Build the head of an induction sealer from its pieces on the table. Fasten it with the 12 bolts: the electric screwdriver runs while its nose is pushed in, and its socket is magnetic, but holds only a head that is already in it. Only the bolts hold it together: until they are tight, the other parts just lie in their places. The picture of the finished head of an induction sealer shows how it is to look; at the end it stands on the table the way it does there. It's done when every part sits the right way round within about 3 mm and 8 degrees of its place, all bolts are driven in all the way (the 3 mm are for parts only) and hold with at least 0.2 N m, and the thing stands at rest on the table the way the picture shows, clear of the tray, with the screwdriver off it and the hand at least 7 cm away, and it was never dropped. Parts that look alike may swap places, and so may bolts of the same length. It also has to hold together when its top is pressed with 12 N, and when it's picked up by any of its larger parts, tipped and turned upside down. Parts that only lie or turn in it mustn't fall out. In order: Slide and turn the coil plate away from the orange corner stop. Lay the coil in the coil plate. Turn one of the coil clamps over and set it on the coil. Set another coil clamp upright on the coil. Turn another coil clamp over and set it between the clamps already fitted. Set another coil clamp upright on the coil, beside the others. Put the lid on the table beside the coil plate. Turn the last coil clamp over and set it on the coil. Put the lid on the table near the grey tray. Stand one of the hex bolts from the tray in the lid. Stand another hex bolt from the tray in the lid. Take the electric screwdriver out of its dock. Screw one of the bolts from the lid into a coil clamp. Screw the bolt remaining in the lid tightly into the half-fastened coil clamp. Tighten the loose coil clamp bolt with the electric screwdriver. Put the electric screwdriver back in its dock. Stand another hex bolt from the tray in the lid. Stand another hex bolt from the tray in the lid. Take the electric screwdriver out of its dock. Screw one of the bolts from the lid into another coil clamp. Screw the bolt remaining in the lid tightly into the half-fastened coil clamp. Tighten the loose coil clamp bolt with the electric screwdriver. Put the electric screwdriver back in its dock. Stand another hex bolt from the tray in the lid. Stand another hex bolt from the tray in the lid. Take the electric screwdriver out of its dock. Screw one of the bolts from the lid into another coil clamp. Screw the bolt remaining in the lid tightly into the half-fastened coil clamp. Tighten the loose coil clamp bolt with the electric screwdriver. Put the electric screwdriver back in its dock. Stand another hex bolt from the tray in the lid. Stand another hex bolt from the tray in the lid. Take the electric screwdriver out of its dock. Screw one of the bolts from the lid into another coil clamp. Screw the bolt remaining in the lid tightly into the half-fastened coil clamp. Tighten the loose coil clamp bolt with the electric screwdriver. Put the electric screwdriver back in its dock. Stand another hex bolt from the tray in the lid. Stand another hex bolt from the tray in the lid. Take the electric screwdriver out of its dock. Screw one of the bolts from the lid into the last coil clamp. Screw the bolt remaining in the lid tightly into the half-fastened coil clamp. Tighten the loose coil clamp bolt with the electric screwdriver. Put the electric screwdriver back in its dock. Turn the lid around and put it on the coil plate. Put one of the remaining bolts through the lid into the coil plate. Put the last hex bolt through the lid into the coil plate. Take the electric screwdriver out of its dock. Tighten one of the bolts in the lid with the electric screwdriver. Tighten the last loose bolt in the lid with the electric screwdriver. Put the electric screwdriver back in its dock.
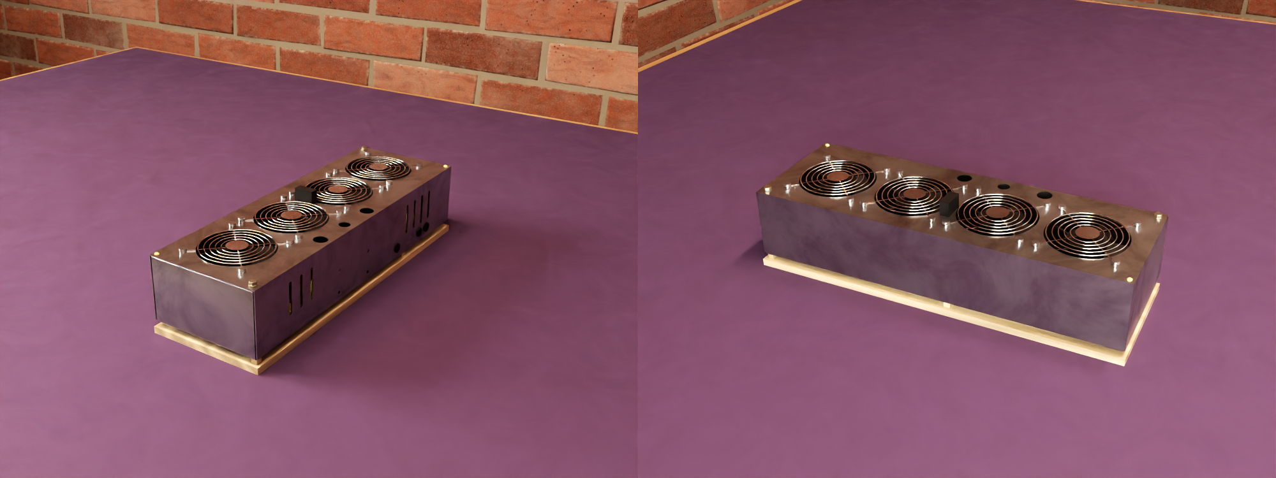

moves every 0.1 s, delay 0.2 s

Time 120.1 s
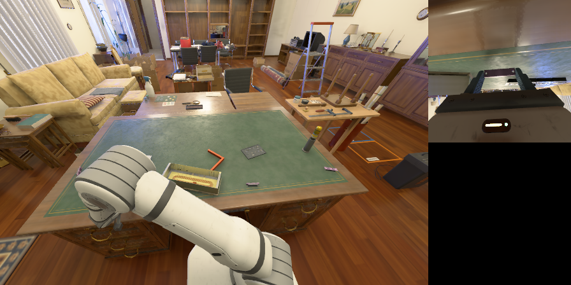C542 R409674342499569573400502496070e459558288

R500506500
R500504500500500500518
hold
hold
hold
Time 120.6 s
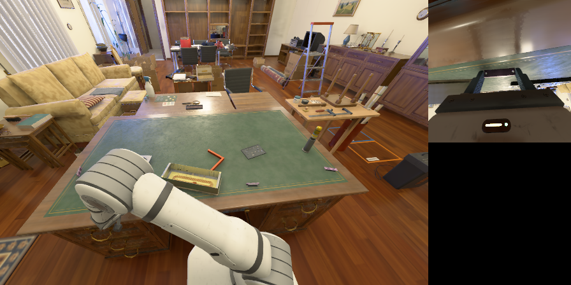C542 R409676342500568573400500499072e457560288

hold
hold
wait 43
R500499499
R500497497
R500493496
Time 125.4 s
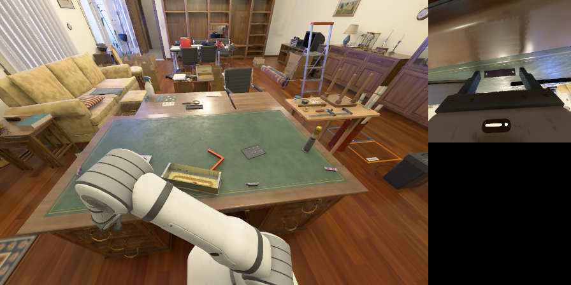C542 R409677342499569573400500499088e457560288

R500489494500501500500
R501485495499503498500
R502483499499506496500
R503484504497510494494
R504487507493513491500
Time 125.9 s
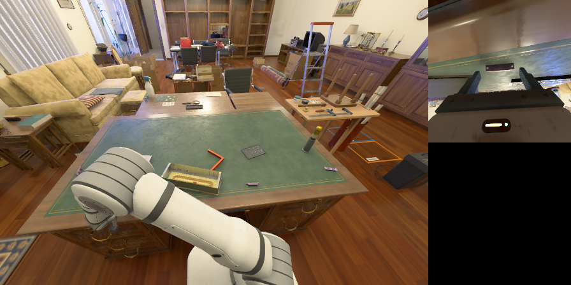C542 R409670339504569572400503503088e459557286

R505491509489515490500
R505495508485516491500
R505499507481515492494
R504501506477513493500
R503502506474512496494
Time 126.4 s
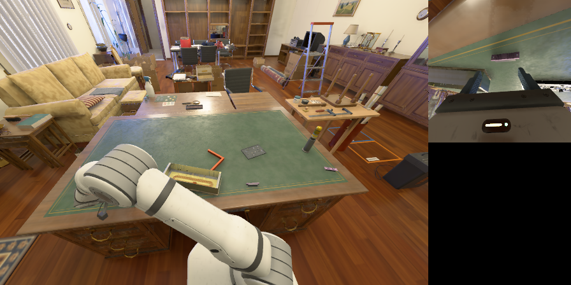C542 R411665342531579553405521525078e458560291

R502503505471510499500
R501503503470508501497
R500503503469506504500
R498503503469505507500
R498503504470503509500
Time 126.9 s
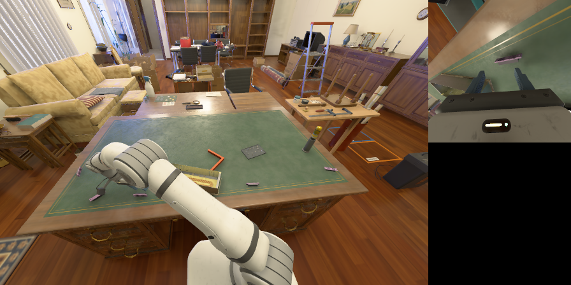C542 R411665346540592501411538525067e458570307

R498503504471502511500
R497503504471501514500
R496504505472500516500
R496506505473500517500
R497506504476500518500
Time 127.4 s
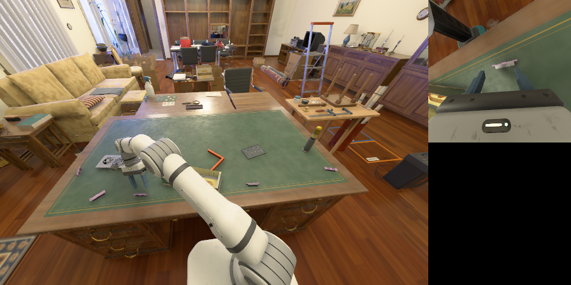C542 R410667350518582446404526507067e462587328

R498506505479500517500
R498504504484500514500
R499504503489500511500
R500502501494500507500
R500501500497500503500
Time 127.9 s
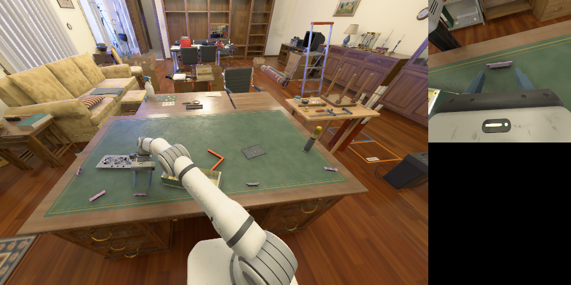C542 R409671353499562422400501501067e466601337

hold
hold
hold
hold
hold
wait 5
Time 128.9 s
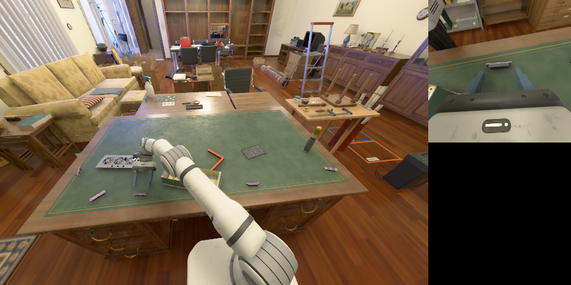C542 R409671353497559419400496501067e467604339

R500501498
R501503495
R501506491
R500508489
R500508488500501499500
R501507489
R501504492
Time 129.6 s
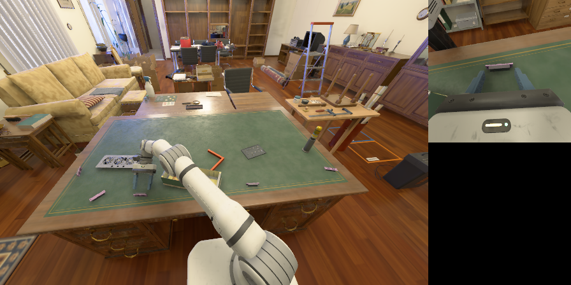C542 R409674350497559419400496502067e466602337

R500503496
hold
hold
R500499500500500500494
hold
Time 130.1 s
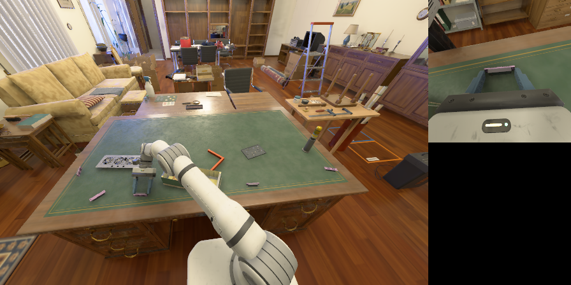C542 R409676347496559419400497502067e465600336

hold
R500500500500500500494
R500500500500500500494
R500500499500500500494
R500500499500500500494
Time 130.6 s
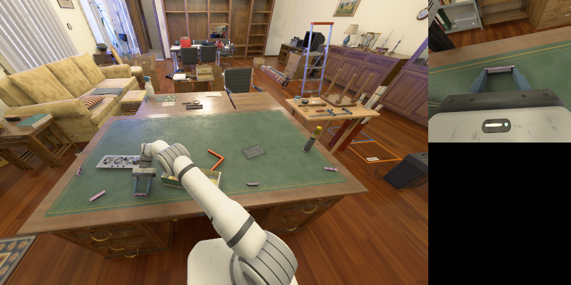C542 R409676347496559419400497502055e465600336

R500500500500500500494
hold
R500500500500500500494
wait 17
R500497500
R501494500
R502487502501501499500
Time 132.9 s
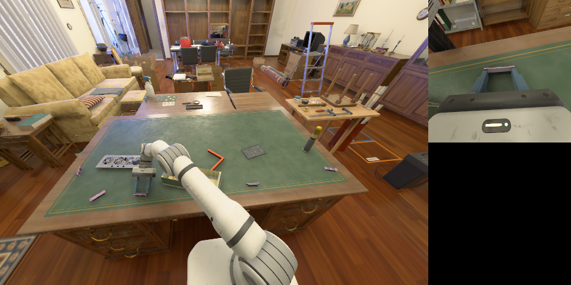C542 R409676346496559419400497502052e465600336

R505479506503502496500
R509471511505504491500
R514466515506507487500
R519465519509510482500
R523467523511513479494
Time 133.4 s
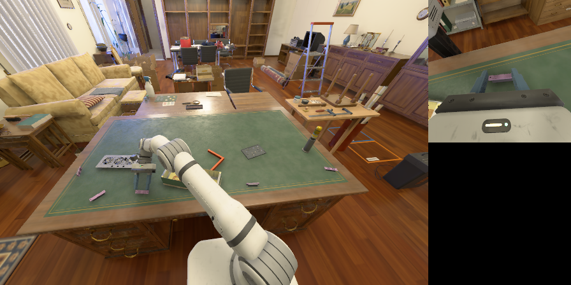C542 R411667349498562422400504506052e467592336

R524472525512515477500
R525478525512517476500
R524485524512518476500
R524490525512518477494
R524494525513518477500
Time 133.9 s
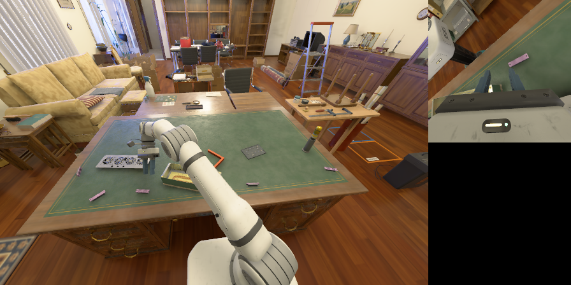C542 R424649361507577436417540538040e476575335

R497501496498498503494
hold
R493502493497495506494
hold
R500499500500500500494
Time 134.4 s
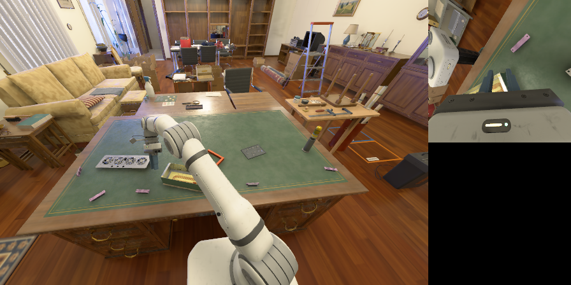C542 R427648364510579440425546548028e477575335

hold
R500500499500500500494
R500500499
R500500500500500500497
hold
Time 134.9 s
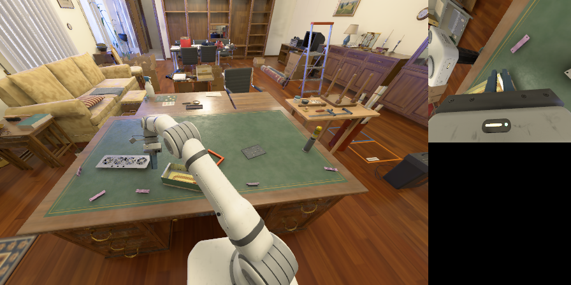C542 R427648364510579440425546548009e477575335

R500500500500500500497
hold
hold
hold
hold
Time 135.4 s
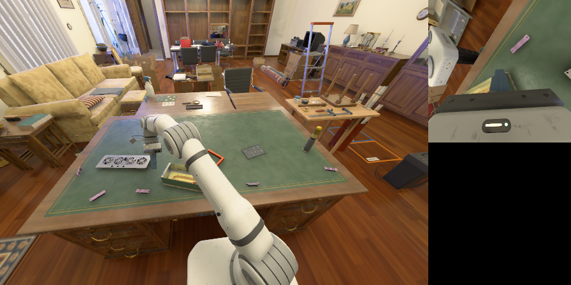C542 R427648364510579440425546548000e477575335

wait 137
R500500500500499501540
R497503498499497503540
R493508496498495506540
R487516493497491511540
R483521490496487516540
R478526487495484521540
R476529486495482523540
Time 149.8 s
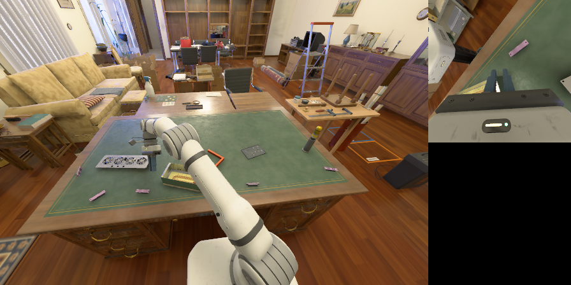C542 R423653362507578438415537537023e474579335

R477527487496483522540
R480522489497486520540
R486516492497490515534
R491511495498494509500
R496505497500497504500
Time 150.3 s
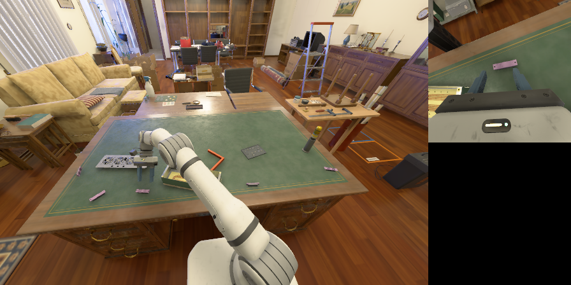C542 R413666357497574433401505510063e469588336

R499501499
hold
R500500500
hold
hold
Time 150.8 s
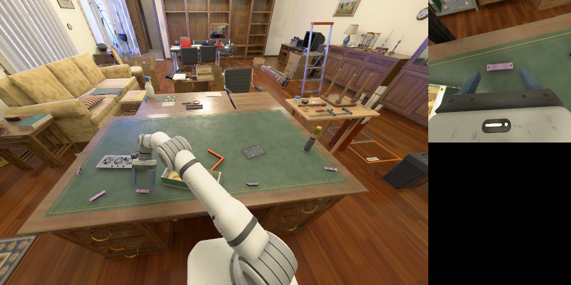C542 R411670356495573432400497504088e468591336

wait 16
R500501499
R499503496
R499506493
R500509490
R500511489
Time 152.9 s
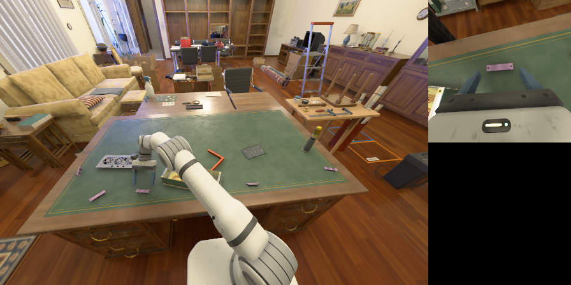C542 R410671355495573432400497504088e468590336

R499510490
R500508493
R500504496
R500502497
hold
